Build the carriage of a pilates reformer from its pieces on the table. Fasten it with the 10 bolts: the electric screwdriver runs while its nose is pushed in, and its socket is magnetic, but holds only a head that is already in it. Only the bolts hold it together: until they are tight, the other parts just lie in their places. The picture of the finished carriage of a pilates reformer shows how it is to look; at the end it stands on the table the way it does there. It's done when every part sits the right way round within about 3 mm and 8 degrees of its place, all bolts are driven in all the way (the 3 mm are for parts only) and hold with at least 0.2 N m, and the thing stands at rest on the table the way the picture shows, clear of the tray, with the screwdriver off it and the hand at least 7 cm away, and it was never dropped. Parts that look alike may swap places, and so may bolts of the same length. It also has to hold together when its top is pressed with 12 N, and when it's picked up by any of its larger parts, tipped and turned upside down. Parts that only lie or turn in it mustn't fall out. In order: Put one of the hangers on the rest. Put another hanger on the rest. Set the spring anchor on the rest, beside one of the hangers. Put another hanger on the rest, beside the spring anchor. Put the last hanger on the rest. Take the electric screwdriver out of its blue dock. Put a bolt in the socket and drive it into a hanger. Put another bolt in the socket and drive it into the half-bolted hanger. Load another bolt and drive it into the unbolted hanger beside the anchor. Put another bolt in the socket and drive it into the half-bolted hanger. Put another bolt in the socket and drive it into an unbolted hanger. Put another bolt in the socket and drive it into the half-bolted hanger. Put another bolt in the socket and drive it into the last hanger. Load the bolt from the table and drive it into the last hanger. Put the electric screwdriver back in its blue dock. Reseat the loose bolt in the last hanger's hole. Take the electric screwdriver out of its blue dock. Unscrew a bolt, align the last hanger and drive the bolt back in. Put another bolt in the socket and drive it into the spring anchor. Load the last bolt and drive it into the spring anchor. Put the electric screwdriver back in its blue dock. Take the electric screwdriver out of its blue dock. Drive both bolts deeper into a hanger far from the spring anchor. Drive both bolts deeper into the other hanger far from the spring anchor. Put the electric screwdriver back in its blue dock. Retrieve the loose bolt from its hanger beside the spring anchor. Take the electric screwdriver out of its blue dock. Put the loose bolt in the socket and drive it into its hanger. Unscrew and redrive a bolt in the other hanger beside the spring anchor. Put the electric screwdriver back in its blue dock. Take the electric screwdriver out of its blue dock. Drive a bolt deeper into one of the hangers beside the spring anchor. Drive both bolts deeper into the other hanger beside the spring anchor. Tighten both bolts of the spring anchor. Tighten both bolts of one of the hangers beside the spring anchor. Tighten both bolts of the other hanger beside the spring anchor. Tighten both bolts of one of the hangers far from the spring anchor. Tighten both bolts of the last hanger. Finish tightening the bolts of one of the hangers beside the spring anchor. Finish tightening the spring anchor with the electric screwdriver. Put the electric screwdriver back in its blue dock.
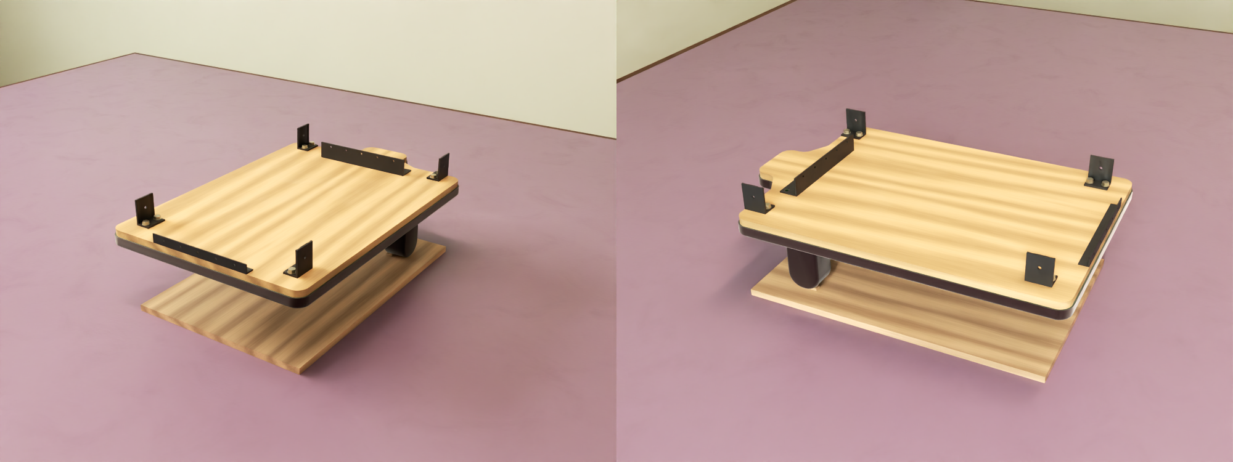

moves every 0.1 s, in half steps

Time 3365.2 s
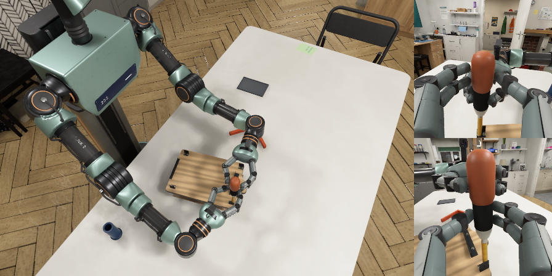C556 R513721344566501575575499434022t500480644i512520646m488519646e413704348 L515710346465503406406499535035t500526645i512473646m488474646e472704450

Lt500506500i500496500
hold
Li500499500
hold
L497498502497500500500
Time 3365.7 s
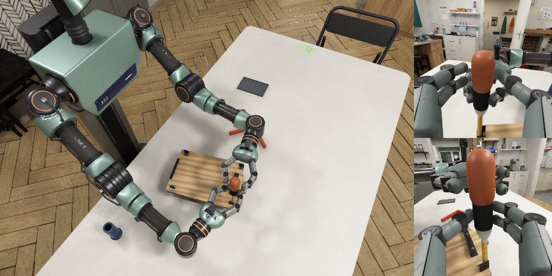C556 R513721344566501575575499434023t500480644i512520646m488519646e413704348 L515710346465503406406499535044t500531645i512470646m488470646e472704450

L496498501494500502500
L496500498492502503500
L496498498492502503500
L497498500494500502500
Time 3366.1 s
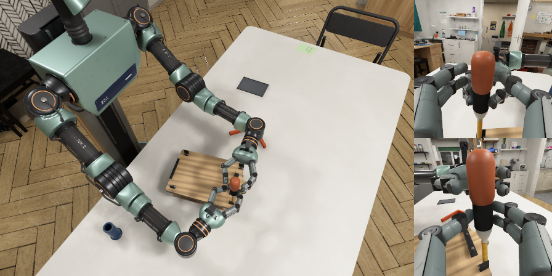C556 R513721344566501575575499434022t500480644i512520646m488519646e413704348 L514710346464498407407499536044t500531645i512470646m488470646e473703450

L497498502
hold
hold
Lt500496500i500504500m500504500
hold
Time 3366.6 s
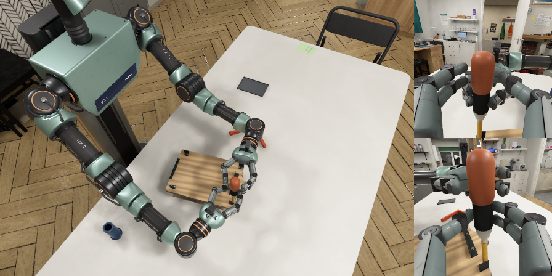C556 R513721344566501575575499434022t500480644i512520646m488519646e413704348 L514710346464497407407499536043t500531645i512470646m488470646e473703450

Lm500504500
Lt500496501i500504501m500504501
Li500504501m500504501
Lt500496500i500504500m500505500
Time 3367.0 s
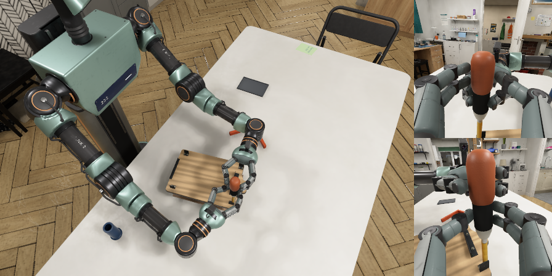C556 R513721344566501575575499434023t500480644i512520646m488519646e413704348 L514710346464497407407499536034t500526646i512475647m488475647e473703450

Lt500495500i500501500m500501500
Lt500499499i500502499m500502499
Lt500486495i500512496m500512496
Lt500474488i500522492m500523492
Lt500467483i500528489m500528489
hold
